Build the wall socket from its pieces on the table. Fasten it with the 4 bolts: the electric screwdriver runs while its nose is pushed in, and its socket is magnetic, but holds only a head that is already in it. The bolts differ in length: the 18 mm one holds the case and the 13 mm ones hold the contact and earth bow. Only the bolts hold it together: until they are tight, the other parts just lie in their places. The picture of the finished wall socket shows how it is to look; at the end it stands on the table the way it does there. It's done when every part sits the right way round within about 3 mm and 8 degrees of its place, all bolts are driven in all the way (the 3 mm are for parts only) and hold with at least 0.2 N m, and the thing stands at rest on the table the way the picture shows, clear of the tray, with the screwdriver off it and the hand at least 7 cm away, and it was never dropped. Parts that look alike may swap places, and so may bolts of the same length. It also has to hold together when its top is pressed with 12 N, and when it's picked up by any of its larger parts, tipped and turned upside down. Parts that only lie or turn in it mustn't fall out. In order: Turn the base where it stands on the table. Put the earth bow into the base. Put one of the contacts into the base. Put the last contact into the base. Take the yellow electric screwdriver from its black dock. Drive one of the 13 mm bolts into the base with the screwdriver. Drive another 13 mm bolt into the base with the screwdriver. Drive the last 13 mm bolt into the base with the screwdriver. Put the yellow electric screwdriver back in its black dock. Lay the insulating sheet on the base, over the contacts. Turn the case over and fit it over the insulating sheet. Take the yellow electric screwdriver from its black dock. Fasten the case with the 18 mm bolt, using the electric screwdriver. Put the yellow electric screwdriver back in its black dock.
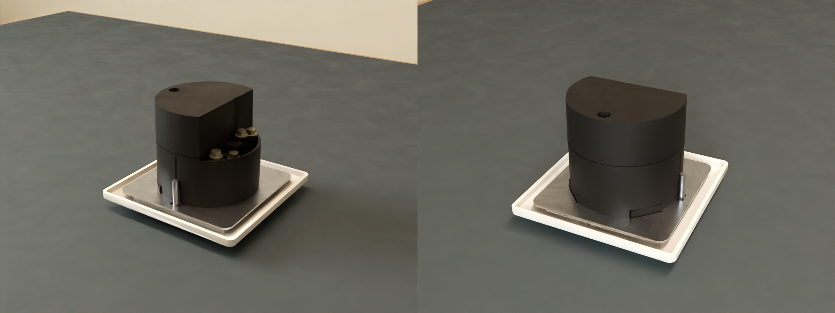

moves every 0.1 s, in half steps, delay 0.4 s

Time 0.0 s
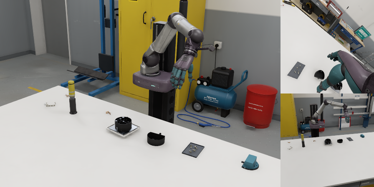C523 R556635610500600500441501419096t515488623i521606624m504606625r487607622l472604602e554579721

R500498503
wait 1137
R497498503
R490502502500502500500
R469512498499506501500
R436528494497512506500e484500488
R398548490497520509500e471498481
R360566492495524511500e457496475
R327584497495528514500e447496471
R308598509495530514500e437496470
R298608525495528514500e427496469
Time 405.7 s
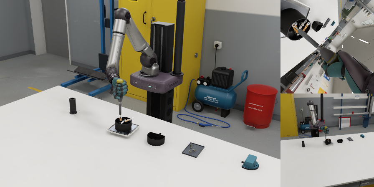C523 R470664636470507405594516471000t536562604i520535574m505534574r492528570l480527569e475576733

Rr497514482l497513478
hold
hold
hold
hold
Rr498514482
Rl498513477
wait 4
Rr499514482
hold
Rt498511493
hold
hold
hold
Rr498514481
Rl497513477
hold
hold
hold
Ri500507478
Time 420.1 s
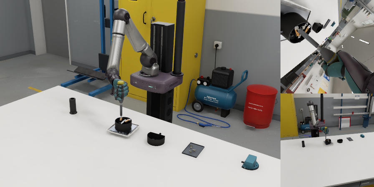C523 R471666637470507405594516471000t536563603i520534573m505534574r492528569l480527569e474577732

Rl498513476
R501498501
hold
R501498501
R503498503
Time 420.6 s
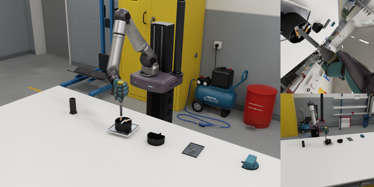C523 R471666637470507405594516471000t536563603i520534573m505534574r492528569l480527569e475576731

Rl498513477
R503500506
R500500506
R497500506t498511494
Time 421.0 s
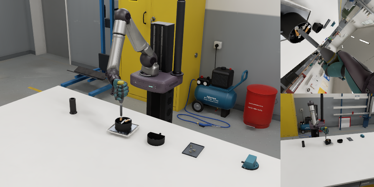C523 R471666637470507405594516471000t535563603i519534573m505534574r492528569l480527569e476576730

hold
R497500503t498511493
R497500500
Rr498514482
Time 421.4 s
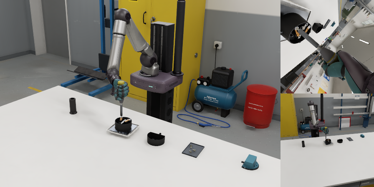C523 R472667637470506405594516471000t535563603i519534573m505534574r491528569l480527569e475576730

R500498500
R503498503
hold
hold
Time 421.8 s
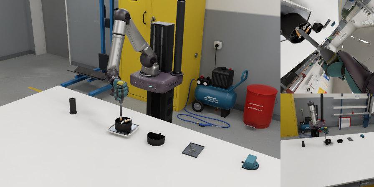C523 R471667637469506405594516471000t536563603i519534573m505534574r491528569l480527569e475577730

hold
hold
hold
Rl497513477
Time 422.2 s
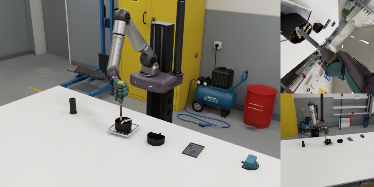C523 R471667637470507405594516471000t536563603i519534573m505534574r491528569l480527569e475577730

Re521498484
Rt499511493
hold
R503496500
R503498500
Rl498513478
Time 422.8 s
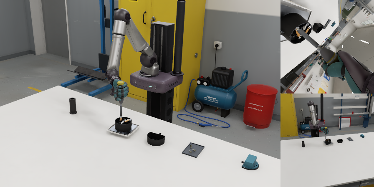C523 R471667637470507405594516471000t536563603i519534573m505534574r491528569l480527569e475577730

R503502500
R501502501
R501504501t498511493i501508480
hold
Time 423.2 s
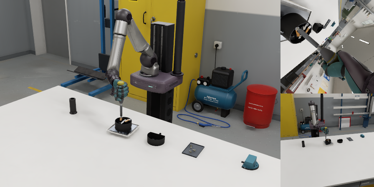C523 R472667637470507405594516471000t536563603i520534573m505534574r491528569l480527569e478576728

hold
R500498503r498515483
hold
hold
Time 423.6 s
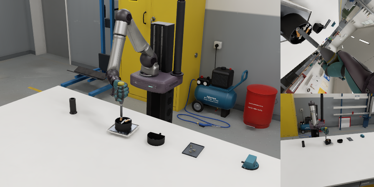C523 R472668637470507405594516471000t536563603i520534573m505534574r491528569l480527569e477577727

Rt497511494
hold
hold
hold
hold
hold
Rt498512492
hold
hold
Rr498514482
hold
hold
hold
hold
hold
hold
hold
hold
Rt498511493
hold
Ri502508480
hold
hold
hold
hold
hold
hold
hold
Ri501508480
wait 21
Rt499511493
hold
hold
Rt498511493
hold
hold
hold
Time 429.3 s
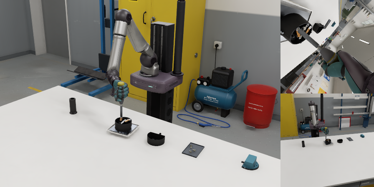C523 R472668637470507405594516471000t536563603i519534573m505534574r491528569l480527569e477577727

hold
hold
hold
hold
hold
hold
hold
Rt497511493
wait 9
Rr499514481
hold
hold
Rl498513479
hold
R500500503r498514482
R500504503
R500506503l498513478
R500508503t498511493
hold
hold
R502504504
R502506504
hold
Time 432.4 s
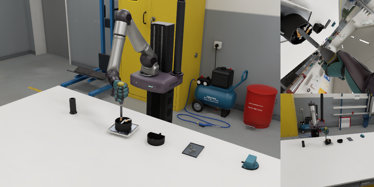C523 R472668636470507405594516471000t536563603i519534573m505534574r491528569l480528569e477577727

R502506504l497513478
hold
R502506504
Rm501509476
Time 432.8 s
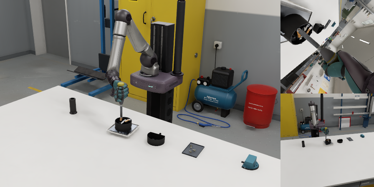C523 R472668636470507405594516471000t536563603i519534573m505534574r491528569l480528569e477577727

R502506504l498513478
R502506504
R502506504
Ri502508480
